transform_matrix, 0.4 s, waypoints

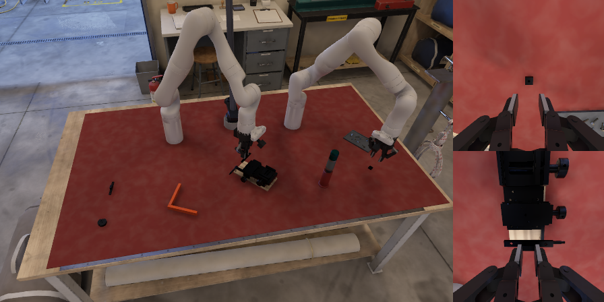R 349 -13 127, 1 0 -100, 68 -73 0, 17. L 443 601 91, 0 0 -100, -87 -50 0, 31. Camera 1264 -256 1093, -69 12 -71, 17 98 0
right matrix: 0.729 0.684 0.005 0.349 0.684 -0.729 0.000 -0.013 0.004 0.004 -1.000 0.127; gripper: 0.017
left matrix: 0.497 -0.868 -0.003 0.443 -0.868 -0.497 -0.001 0.601 -0.001 0.003 -1.000 0.091; gripper: 0.031

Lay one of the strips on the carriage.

right matrix: 0.727 0.686 0.006 0.349 0.686 -0.727 0.008 -0.003 0.010 -0.002 -1.000 0.097; gripper: 0.000
left matrix: 0.502 -0.865 -0.001 0.443 -0.865 -0.502 0.001 0.601 -0.001 0.001 -1.000 0.091; gripper: 0.030
